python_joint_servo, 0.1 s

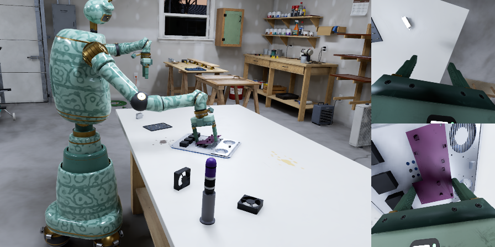R joints 46 35 -24 67 63 -103 169, 578 -448 36, 17 -18 -97, 72 -65 25, 90. L joints 89 61 -72 122 136 -126 106, 410 267 254, 0 0 -100, 0 100 0, 78. Torso joints 309. Base. Camera -3 -1827 557, 31 91 -28, 95 -31 4
right.servo_j([0.797, 0.614, -0.417, 1.162, 1.095, -1.800, 2.948])
right.gripper.move(0.090)
left.servo_j([1.550, 1.056, -1.254, 2.136, 2.374, -2.203, 1.848])
left.gripper.move(0.078)
torso.move(0.309)
base.move(0.000, 0.000, 0.000)

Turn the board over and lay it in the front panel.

right.servo_j([0.790, 0.617, -0.416, 1.163, 1.093, -1.790, 2.943])
right.gripper.move(0.080)
left.servo_j([1.550, 1.056, -1.255, 2.135, 2.374, -2.203, 1.849])
